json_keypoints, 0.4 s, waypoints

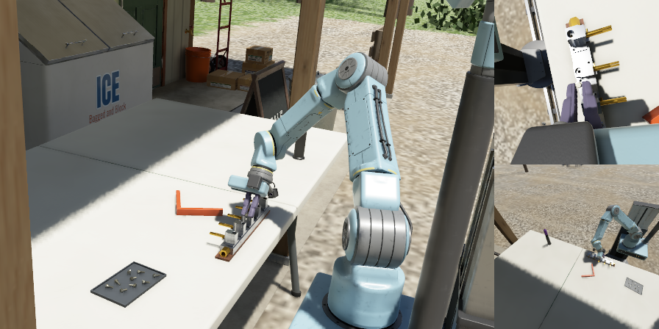R 405 -234 75, 1 60 -80, 100 -3 -1, 8. Base. Camera -12 1024 720, 31 -88 -36, -93 -36 9
{"arm": {"points": [404.7, -305.5, 171.3, 391.3, -233.1, 75.5, 419.3, -233.9, 75.1]}, "base": [0.0, 0.0, 0.000]}

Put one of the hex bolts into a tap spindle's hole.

{"arm": {"points": [402.8, -304.9, 149.9, 393.7, -232.4, 54.2, 413.7, -233.0, 53.9]}, "base": [0.0, -0.2, 0.000]}
